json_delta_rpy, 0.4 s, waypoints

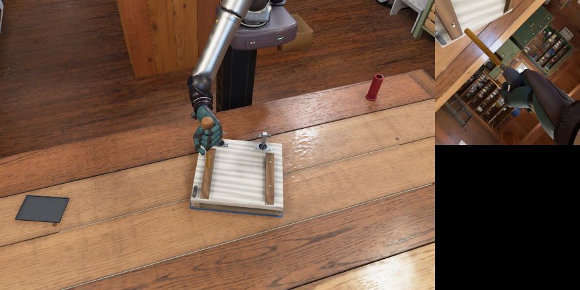R 647 -394 262, 71 -71 -7, 67 70 -26, 0, tips 35 63 103, 20 36 70, 5 35 71, -9 29 71, -21 27 71. Base. Camera 1365 -565 1087, -64 21 -74, 30 95 1

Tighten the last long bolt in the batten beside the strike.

{"arm": {"position": {"x": -71.5, "y": 29.2, "z": -10.2}, "rotation": {"roll": 0.3, "pitch": 0.3, "yaw": 0.0}, "thumb": {"thumb_x": -0.9, "thumb_y": 2.6, "thumb_z": -1.5}, "index": {"index_x": 1.0, "index_y": 8.8, "index_z": -10.2}, "middle": {"middle_x": -2.1, "middle_y": 9.0, "middle_z": -18.6}, "ring": {"ring_x": -1.3, "ring_y": 12.3, "ring_z": -25.4}, "little": {"little_x": -1.8, "little_y": 11.1, "little_z": -25.9}}, "base": {"forward": 0.0, "left": 0.6, "turn_left": 0.0}}
